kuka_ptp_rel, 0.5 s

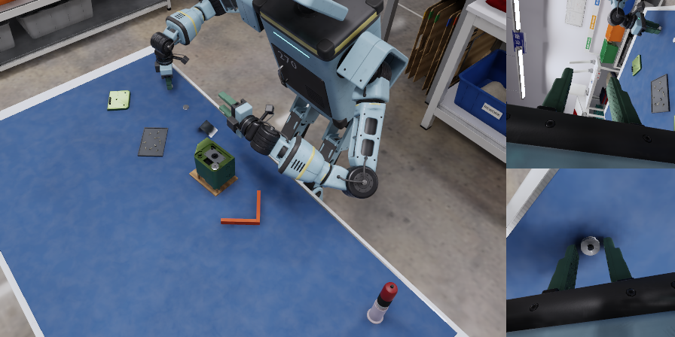R joints 4 64 3 102 -117 81 -140, 337 -529 19, 0 0 -100, 50 86 0, 34. L joints 62 37 -49 117 -64 36 -142, 411 -17 329, 0 -100 0, 0 0 -100, 45. Torso joints 455. Base. Camera 1017 871 1329, -40 -48 -78, -78 63 1

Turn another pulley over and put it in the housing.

R: PTP_REL {A1 0.56, A2 -0.35, A3 -0.84, A4 -0.58, A5 -0.37, A6 -0.32, A7 -0.18}
R: GRIP(33.3)
